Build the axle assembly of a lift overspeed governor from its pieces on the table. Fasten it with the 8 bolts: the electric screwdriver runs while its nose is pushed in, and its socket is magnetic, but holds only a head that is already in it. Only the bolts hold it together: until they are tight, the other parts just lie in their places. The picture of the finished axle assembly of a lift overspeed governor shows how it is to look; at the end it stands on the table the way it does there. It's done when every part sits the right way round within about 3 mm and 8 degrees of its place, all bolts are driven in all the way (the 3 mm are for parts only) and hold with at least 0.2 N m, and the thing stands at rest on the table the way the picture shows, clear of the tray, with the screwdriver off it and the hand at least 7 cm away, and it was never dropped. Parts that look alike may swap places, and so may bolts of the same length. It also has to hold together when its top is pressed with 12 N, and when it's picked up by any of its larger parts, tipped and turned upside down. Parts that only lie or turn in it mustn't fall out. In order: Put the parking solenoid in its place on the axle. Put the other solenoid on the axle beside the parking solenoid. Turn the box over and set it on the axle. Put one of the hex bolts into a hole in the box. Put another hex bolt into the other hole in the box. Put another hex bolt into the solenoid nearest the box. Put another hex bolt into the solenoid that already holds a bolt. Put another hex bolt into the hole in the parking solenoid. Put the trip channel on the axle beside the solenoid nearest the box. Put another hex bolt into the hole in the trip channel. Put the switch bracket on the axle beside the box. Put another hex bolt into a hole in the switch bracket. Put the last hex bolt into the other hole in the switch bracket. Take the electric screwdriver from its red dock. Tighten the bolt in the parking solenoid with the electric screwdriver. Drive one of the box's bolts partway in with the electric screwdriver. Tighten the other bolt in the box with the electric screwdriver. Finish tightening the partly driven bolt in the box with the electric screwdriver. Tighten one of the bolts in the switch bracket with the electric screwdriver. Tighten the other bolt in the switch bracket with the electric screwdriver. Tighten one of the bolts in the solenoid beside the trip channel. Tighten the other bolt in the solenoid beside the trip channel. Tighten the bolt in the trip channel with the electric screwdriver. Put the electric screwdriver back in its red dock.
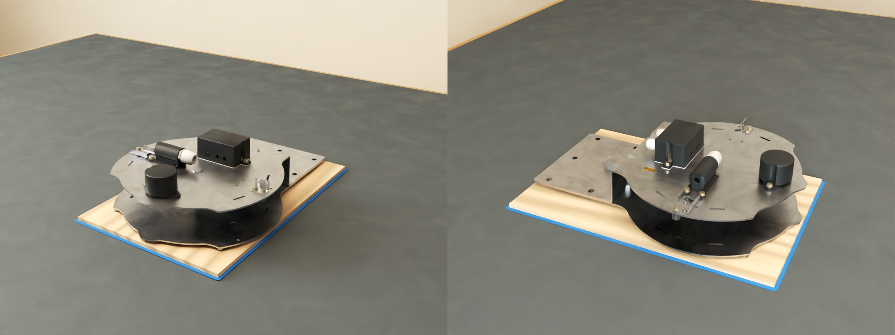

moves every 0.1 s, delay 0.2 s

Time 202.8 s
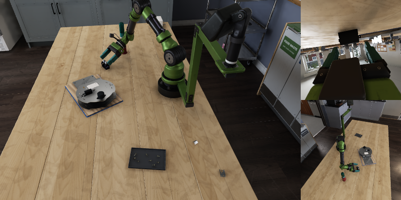C541 R429678550432550447561500421083e492589538

R500505500
R500506500
R500506501
R500505500
R500505500
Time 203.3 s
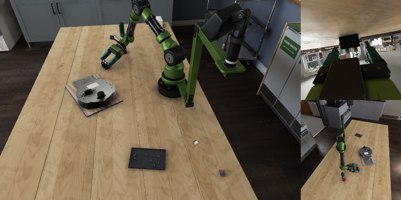C541 R429681550432550447561500421083e492591539

R500506500
R500506500
R500505500
R500505500
R500505500
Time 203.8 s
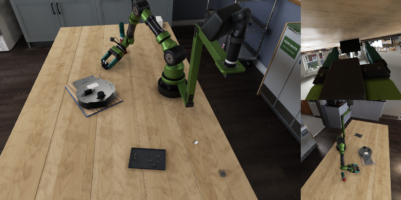C541 R430684550432550447561500421083e491593540

R500505500
R500504500
R500503500
R500503500
R500503500
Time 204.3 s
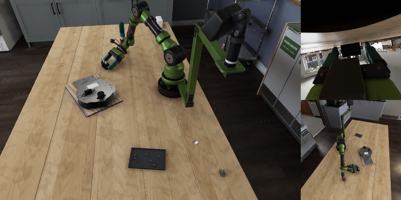C541 R429687550432550447561500421083e490595541

R500500500
hold
hold
hold
hold
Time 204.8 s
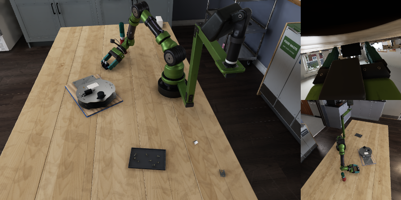C541 R429687550432550447561500421083e490595541

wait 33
R500499500500500500460
R500499500500500500460
R500500500500500500460
hold
R500500500500500500460
R500500500500500500460
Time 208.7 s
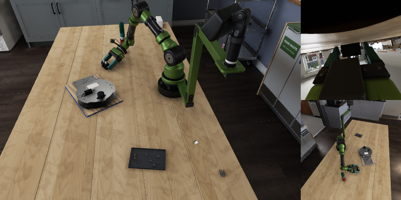C541 R430687550432550447561500421062e490594541

R500500500500500500490
R500500500500500500490
R500500500500500500490
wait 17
R500497500
R499490500
R499485499
R500483498501501499500
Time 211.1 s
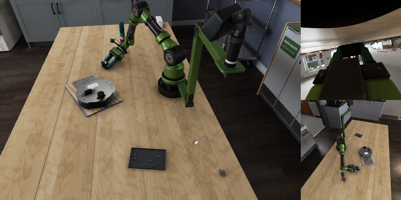C541 R429684550432550447561500421055e491593540

R500485496502503498500
R499491494503505496500
R498496491504507494500
R498497488505509492500
R498496486506511490500
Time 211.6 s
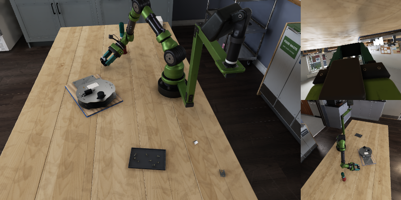C541 R429678547431557454555500417055e492584532

R498495485506512489500
R498495484505513488500
R499495483504513488500
R499495483504512488500
R498495483504512488500
